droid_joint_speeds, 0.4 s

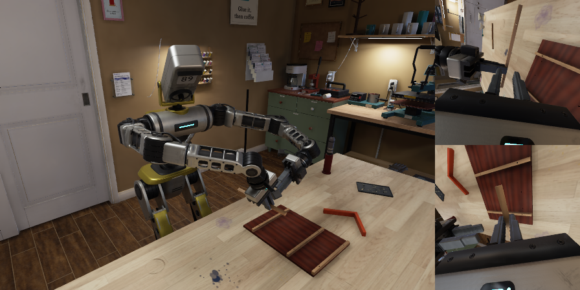R joints 97 9 -104 59 -56 62 38, 549 49 152, -1 48 -88, 5 -87 -48, 10. L joints 78 46 -80 76 -41 64 14, 527 120 183, 1 -87 -50, 0 50 -87, 24. Torso joints 346. Base. Camera 1056 -592 679, -73 59 -36, 63 78 0

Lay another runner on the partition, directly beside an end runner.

[-0.01, -0.05, 0.02, -0.09, 0.03, 0.01, 0.05, 1.00, 0.00, 0.00, 0.00, 0.00, 0.00, 0.00, 0.00, 0.78, 0.000, 0.000, 0.000, 0.000]
